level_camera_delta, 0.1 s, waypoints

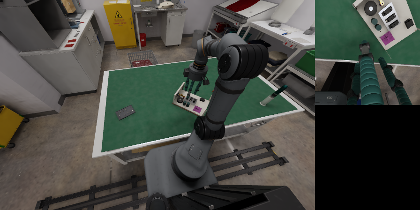R 219 522 493, 0 100 -2, 46 1 89, 58. Base. Camera 772, 0 80 60, 100 0 0

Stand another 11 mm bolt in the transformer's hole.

R495502500500500500476 B500500500
